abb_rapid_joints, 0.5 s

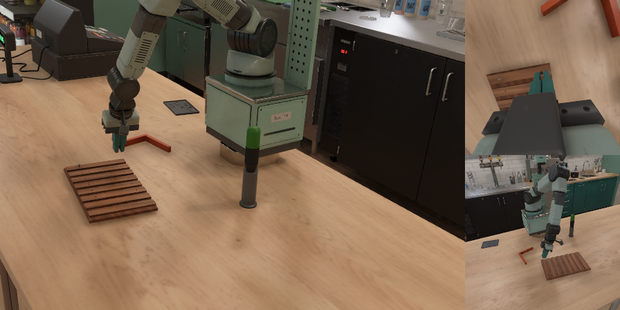R joints -20 53 -26 117 10 17 93, 404 -106 70, -5 -30 -95, -99 16 0, 6. Camera 1018 1282 736, -54 -73 -41, -82 57 6
MoveAbsJ [-19.7,53.2,-25.6,116.9,9.6,16.9,92.7], vmax, fine, tool0;
g_MoveTo 6.0;

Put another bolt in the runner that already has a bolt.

MoveAbsJ [-21.1,54.2,-26.1,116.1,9.7,17.3,93.3], vmax, fine, tool0;
g_MoveTo 0.0;
